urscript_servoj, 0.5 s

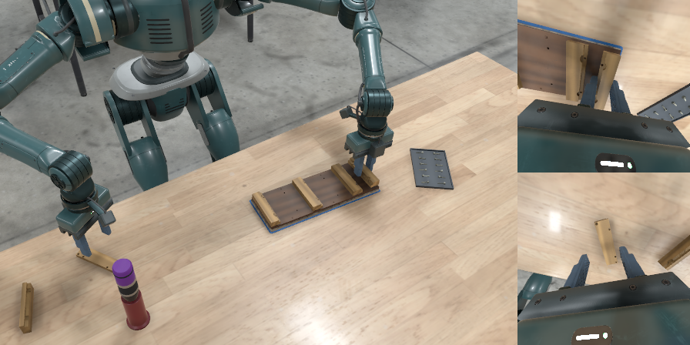R joints 48 68 -53 100 -105 89 -4, 431 -393 73, 0 1 -100, 50 -86 0, 56. L joints 84 40 -103 72 -89 73 -154, 550 274 38, 0 0 -100, 11 99 0, 24. Torso joints 352. Base. Camera 1199 -474 949, -60 39 -70, 54 84 1
servoj([0.8309, 1.1929, -0.9222, 1.7434, -1.8250, 1.5574, -0.0616]) # right
rq_move(126) # right
servoj([1.4688, 0.6964, -1.8040, 1.2634, -1.5586, 1.2679, -2.6823]) # left
rq_move(200) # left
set_torso([0.352])
set_base([0.000, 0.000, 0.0000])

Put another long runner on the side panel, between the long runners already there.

servoj([0.8181, 1.1899, -0.9288, 1.7368, -1.8346, 1.5386, -0.0644]) # right
servoj([1.4690, 0.6971, -1.8042, 1.2643, -1.5588, 1.2677, -2.6815]) # left
rq_move(255) # left
set_base([0.000, 0.000, -0.0003])
